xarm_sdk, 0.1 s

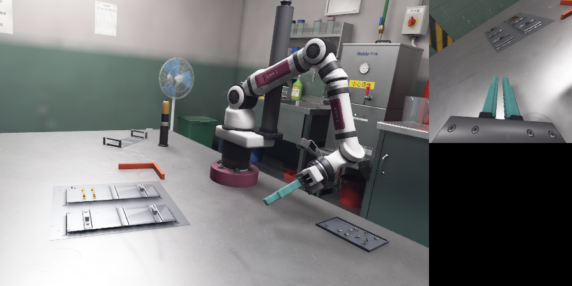R 134 312 66, 79 -30 -54, -55 -74 -39, 10. Camera 711 862 376, -57 -79 -22, -82 56 10
arm.set_servo_cartesian([133.6, 312.4, 65.8, -144.1, -48.4, -65.0])
arm.set_gripper_position(108)

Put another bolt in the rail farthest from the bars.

arm.set_servo_cartesian([85.4, 332.1, 59.1, -146.4, -56.0, -53.7])
arm.set_gripper_position(84)
